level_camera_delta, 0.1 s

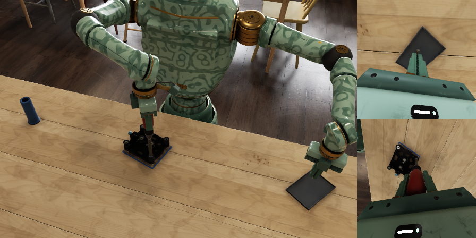R -84 695 682, 1 100 0, 22 0 -98, 34. L 471 859 606, -5 100 1, 88 5 -47, 3. Base. Camera 917, 1 71 71, 100 -2 0

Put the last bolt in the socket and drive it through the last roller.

R500503500500500500466 L473497506501531510498 B500500500
